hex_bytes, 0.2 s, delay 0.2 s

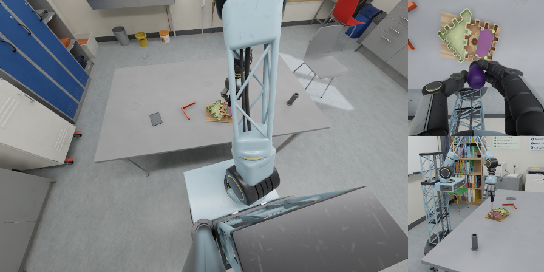R 179 664 642, 1 100 0, 100 -1 10, 27, tips 0 -26 175, 30 10 177, 0 24 177, -30 95 176. Base. Camera 876, 0 88 48, 100 0 0

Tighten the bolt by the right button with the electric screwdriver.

7F480B7E7800800800EC0800800800800800800800800800800800800800800800
